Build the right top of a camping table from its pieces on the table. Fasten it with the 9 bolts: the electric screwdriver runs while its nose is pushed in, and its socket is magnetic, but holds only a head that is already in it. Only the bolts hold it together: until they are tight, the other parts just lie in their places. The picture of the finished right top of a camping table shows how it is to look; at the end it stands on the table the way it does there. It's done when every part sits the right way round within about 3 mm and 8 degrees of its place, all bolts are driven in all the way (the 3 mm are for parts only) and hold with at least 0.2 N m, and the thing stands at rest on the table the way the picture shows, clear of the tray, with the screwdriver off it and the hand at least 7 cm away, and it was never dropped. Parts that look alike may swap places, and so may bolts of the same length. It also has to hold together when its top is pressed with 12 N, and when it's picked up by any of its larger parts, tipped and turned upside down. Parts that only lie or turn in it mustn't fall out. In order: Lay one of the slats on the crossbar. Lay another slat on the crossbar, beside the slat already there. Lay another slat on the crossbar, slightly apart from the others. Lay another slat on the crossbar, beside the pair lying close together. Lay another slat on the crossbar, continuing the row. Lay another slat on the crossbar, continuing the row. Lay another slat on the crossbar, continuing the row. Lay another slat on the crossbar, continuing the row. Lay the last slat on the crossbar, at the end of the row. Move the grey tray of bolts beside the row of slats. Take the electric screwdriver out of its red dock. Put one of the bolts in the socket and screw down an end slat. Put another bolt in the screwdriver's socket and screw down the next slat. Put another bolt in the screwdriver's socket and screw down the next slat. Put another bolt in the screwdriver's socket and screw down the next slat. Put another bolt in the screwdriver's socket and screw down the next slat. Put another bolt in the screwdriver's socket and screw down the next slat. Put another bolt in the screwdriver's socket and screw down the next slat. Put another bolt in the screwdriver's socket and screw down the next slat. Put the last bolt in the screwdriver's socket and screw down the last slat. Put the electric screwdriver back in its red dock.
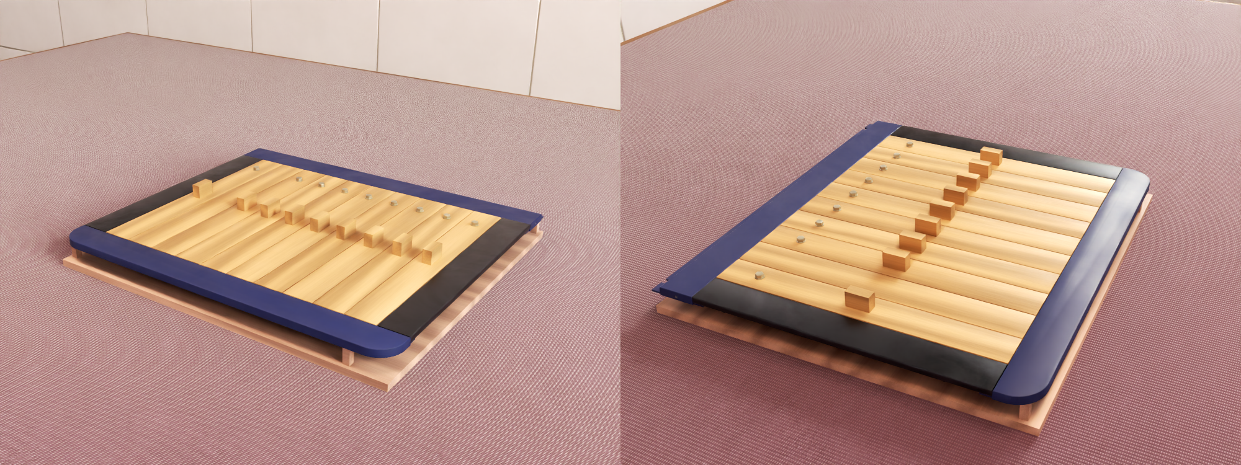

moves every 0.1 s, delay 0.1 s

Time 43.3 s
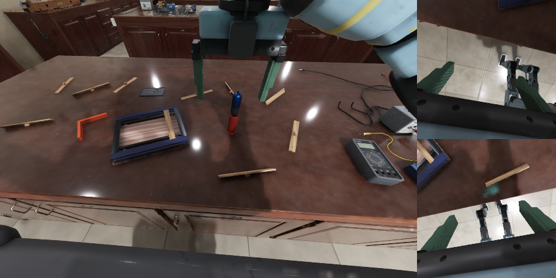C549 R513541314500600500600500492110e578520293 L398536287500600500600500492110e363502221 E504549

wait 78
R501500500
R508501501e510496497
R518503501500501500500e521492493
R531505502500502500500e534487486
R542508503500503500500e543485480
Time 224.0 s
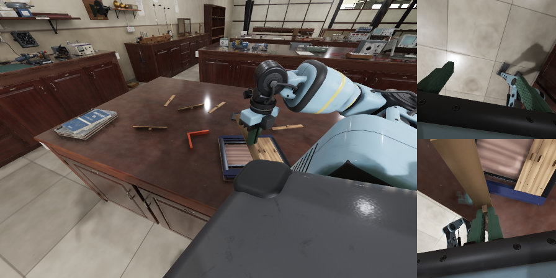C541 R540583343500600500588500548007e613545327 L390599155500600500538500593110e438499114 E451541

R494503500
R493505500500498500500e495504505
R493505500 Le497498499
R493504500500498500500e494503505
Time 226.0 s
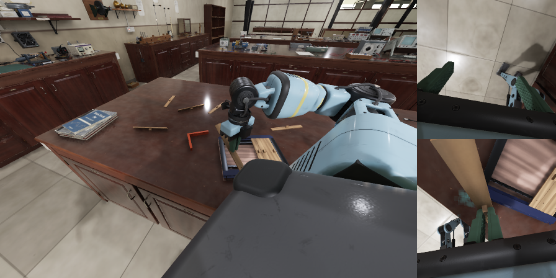C541 R525594346500600500579500561007e602545337 L389601155500600500538500593110e436500114 E451541

R501503506e501491499
R503503506e502488498 Le504503502
R504509508e502490498
R508510510500501499500e505492496 Le503504502
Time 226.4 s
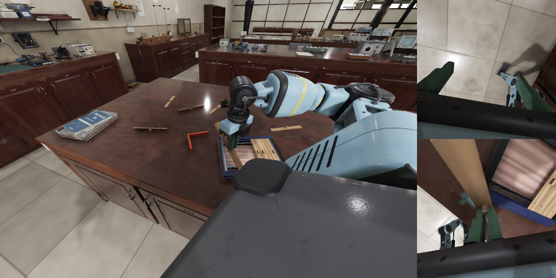C541 R524595348499600500578501562007e601544338 L389601155500600500537500593110e436500114 E451541

R509504513501502500500
R514505515e509483492
R517499518501504501500e513478489
R520504519500505500500 Le500501500
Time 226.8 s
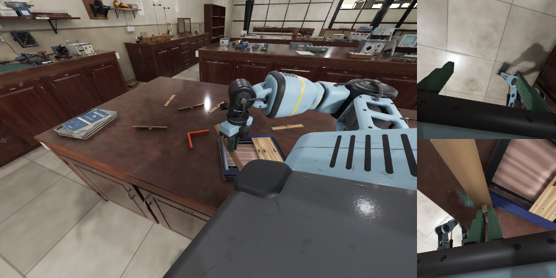C541 R525596348500600500577500563007e601542337 L390599155500600500538500593110e437499114 E451541

R523511519500506500500e515486487
R525508518500507500500e516489486
R524506518500507501500e517489485
R523510513499506500500e515496487
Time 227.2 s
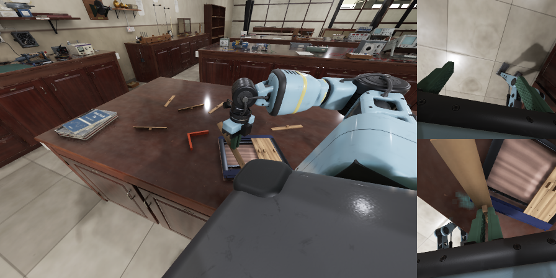C541 R529597352500600501579499561007e604538335 L389600155500600501538500593110e437499114 E451541

R519504511500506500500e513496489
R513504507501504500500e508499493
R510506505500503500500e506502495
R509505504500502500500
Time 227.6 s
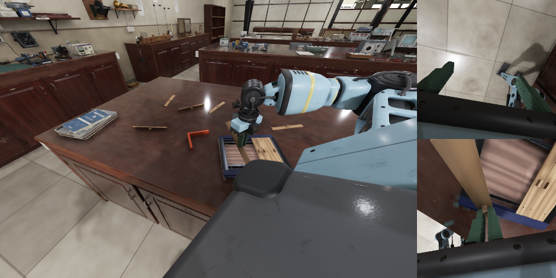C541 R537599357500600500584500555007e609536331 L390599155500600501538500593110e437499114 E451541

R509504504500502500500e505502495
R509505503500503499500
R508504503500503500500e505503496
R507504502500502500500
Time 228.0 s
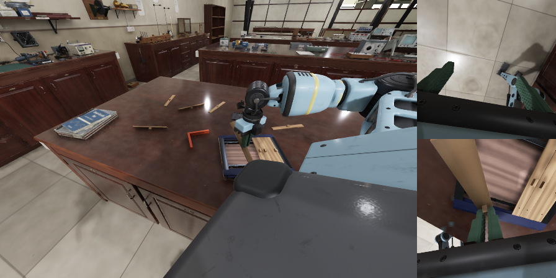C541 R541601358500600500586500551007e611535328 L390599155500600500538500593110e438499114 E451541

R506504502500502500500e504503497
R506505501
R505503502500501500500e503503497
R505504501500501500500
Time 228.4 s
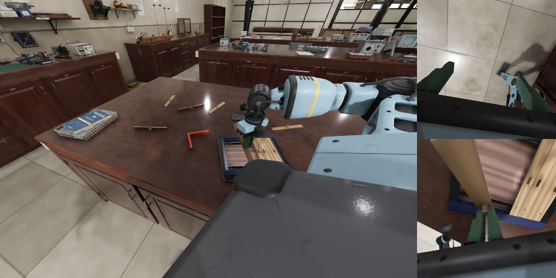C541 R543603359500600500587500549007e613538327 L390600155500600500538500593110e437499114 E451541

R504503500500501500500
R503502500500501500500e502503498
R502502500500501500500
hold
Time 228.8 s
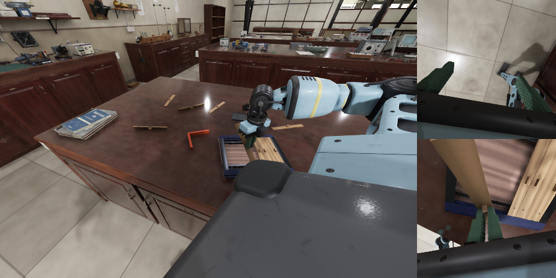C541 R546604359500600500588500548007e614537326 L390598155500600500538500593110e438499114 E451541

hold
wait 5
R501501501500501500500
R504504504496503498500
R508507508491507496500
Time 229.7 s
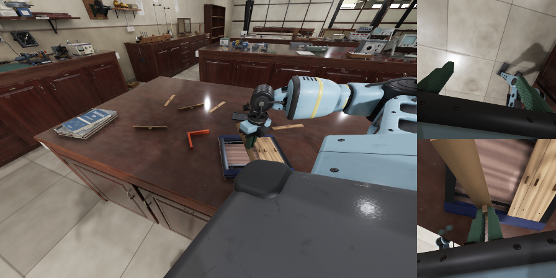C541 R546604359500600500588500547007e614537326 L390598155500600500538500593110e438498114 E451541

R513512514484512493500
R517517518479515491500
R519518519476516491500
R518517519476517492500
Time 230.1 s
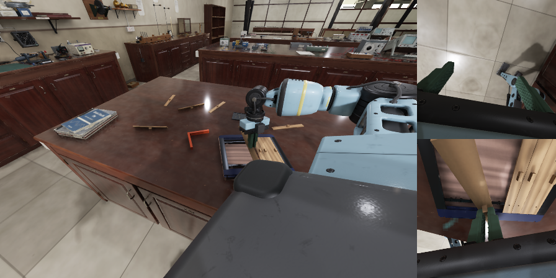C541 R551609365507597477595501532007e608542332 L390598155500600500538500593110e438498114 E451541

R516517518478516494500e471520520
R514518516479514496500
R511516514484511497500
R507515507491507498500
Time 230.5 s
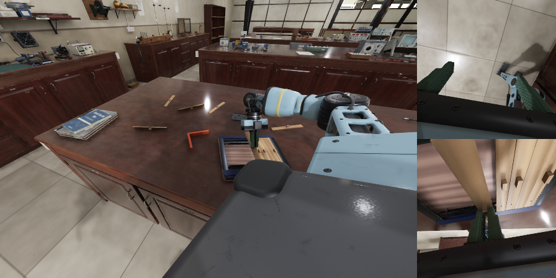C541 R558618373505582443600500508007e595553341 L390600155500600501538500593110e437499114 E451541

R503510503496503499500
hold
hold
R500500501
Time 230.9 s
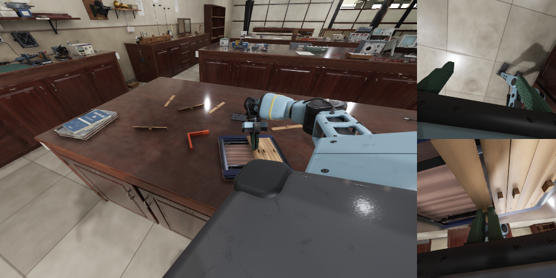C541 R560622374502576435600498502007e590558343 L390600155500600500538500593110e437499114 E451541

hold
hold
hold
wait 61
R500502500501500501500
